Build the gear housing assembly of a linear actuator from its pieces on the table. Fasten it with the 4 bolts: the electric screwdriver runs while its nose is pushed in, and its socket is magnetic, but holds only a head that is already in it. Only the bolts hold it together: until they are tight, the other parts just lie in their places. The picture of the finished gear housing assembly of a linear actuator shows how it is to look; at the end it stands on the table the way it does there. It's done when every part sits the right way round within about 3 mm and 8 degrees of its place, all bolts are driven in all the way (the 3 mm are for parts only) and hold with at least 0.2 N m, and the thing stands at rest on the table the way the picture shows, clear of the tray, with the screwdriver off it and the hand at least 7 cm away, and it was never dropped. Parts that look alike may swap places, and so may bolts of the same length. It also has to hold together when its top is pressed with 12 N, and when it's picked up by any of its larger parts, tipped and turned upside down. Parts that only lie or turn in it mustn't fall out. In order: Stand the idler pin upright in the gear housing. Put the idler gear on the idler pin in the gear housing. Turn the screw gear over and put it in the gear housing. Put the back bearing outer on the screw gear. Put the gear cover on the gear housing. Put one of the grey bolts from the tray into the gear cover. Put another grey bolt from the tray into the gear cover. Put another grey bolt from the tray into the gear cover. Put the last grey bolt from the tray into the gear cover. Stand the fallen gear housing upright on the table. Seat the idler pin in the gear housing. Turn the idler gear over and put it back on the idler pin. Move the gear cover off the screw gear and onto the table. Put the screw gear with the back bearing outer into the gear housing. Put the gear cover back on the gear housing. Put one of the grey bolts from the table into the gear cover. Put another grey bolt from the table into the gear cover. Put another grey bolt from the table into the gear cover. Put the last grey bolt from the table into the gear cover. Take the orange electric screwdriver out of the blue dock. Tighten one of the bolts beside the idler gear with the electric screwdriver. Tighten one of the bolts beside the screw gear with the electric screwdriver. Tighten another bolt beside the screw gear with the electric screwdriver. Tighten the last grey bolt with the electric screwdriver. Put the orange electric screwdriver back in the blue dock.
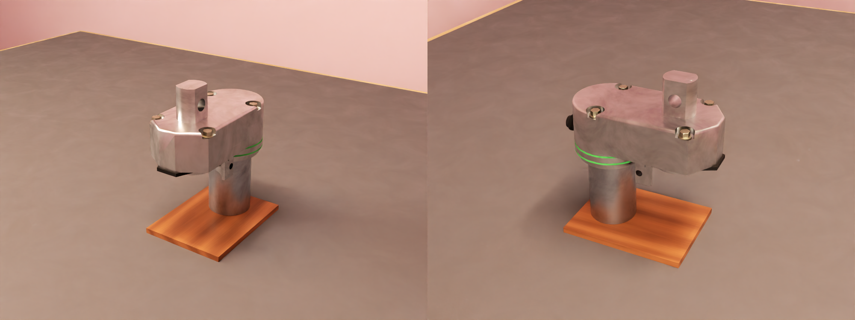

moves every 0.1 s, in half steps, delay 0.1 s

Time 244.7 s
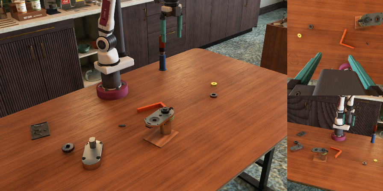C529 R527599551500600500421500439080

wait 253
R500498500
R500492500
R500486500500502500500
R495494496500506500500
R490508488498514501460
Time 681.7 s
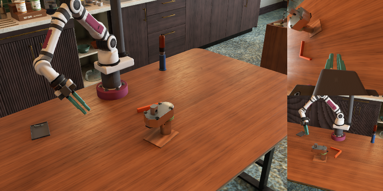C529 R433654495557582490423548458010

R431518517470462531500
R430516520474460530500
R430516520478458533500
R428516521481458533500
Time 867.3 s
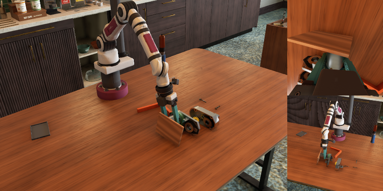C529 R522673494517598493429517568048

R477490512501502502500
R477490512
R477490512
R477492512
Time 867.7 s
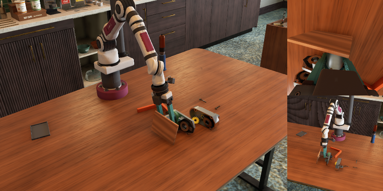C529 R517673496516598492429517569048

R478492514502502499500
R478490514
R480490513
R480490513500502500500
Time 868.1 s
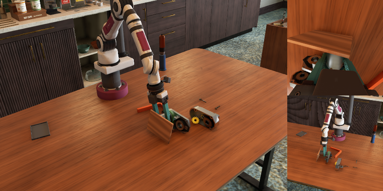C529 R513673499517598493430517570048

R480490513
R480490513
R483492511
R488496507498500497500
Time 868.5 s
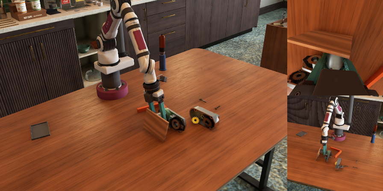C529 R509673501516598492431517570048

R494498506496500493500
R496500505493500493500
R495500503492500491500
R495500503492500491500
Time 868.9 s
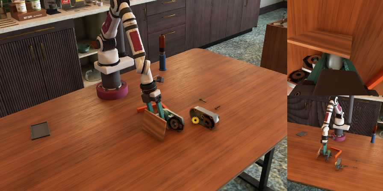C529 R507674502521597488432523570048

R494500501493500493500
R495498503494500494500
R495500503495500496500
hold
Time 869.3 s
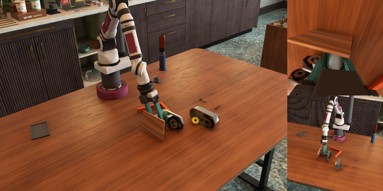C529 R507675503527595483434531569048

hold
hold
hold
hold
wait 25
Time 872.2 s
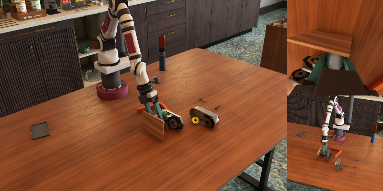C529 R506676503527595483435531569048

hold
hold
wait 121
R499496503498500501500
R503494501498504501500
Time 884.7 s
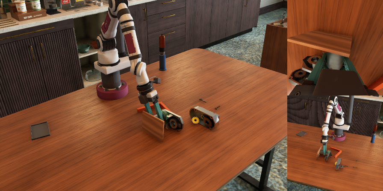C529 R506676503527595483435531569048

R508494497498510501500
R515494493497516499500
R521492492498520497500
R521490492499520498500
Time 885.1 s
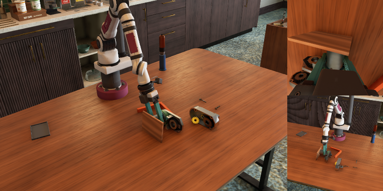C529 R506676503525595482438530572048

R520492487499522498500
R519492486499522498500
R520492487499522498500
R522492486498524497500
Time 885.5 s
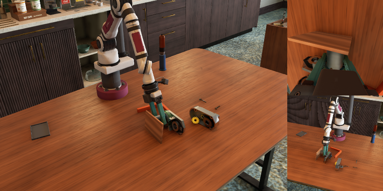C529 R510676501521595478450530581048

R520492487498522497500
R519492488498520497500
R515492490496516498500
R512492493496512498500
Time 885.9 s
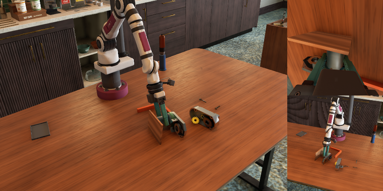C529 R513676500518595475461530587048

R507492496498508497500
R505494497498506497500
R504496495
R503498498
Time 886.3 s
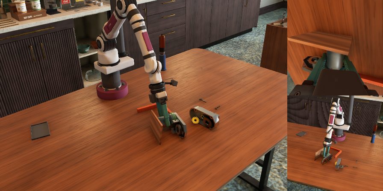C529 R514676499517595474469530590048

hold
hold
hold
hold
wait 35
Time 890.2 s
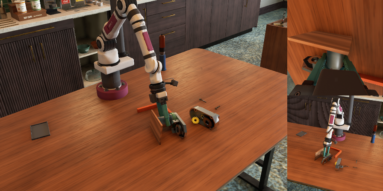C529 R515676499516595474469530590048

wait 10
R501498497497500499500
hold
hold
hold
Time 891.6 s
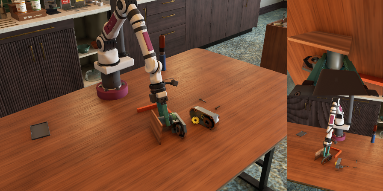C529 R515676499516595473469530590048

hold
hold
hold
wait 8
R501498497499500498514
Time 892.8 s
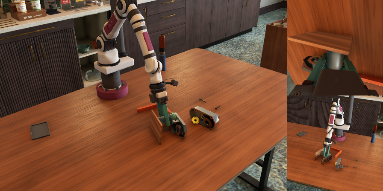C529 R515676499516595473469531590048

R501508494498500501511
hold
R500506500500500500500
hold
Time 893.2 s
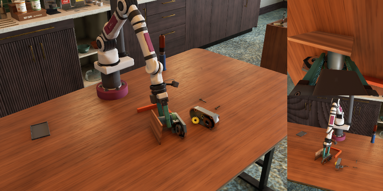C529 R515677498516595473469531590059

hold
hold
R497494502
R496484505
R494468509
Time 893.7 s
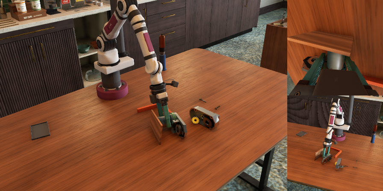C529 R515677498516595473469531590059

R492454514
R492446517
R492444517
R497452511501488506500
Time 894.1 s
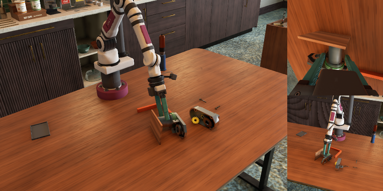C529 R513669501516595473469531590059

R507464500500472512500
R514474492501458516500
R517478489500450519500
R519482488499446522500
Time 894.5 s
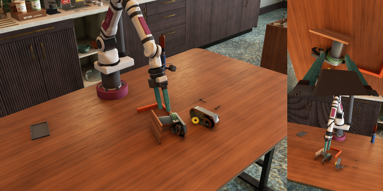C529 R514660502515596475456529585059

R519486488498444520500
R520490490500444519500
R520492490500446519500
R519496488498446520500
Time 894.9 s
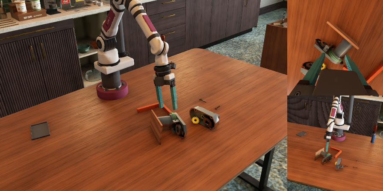C529 R518656499510597480423521561059

R518502487498446520494
R518504487498444520500
R519506488498444520500
R517508489498448520500
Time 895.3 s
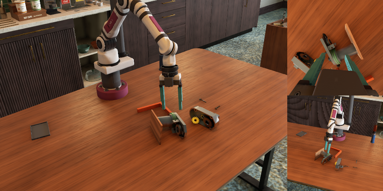C529 R523656497503598482402506520056

R516510488500450519500
R514512489500456514500
R512512493499466513500
R508510495498476508500
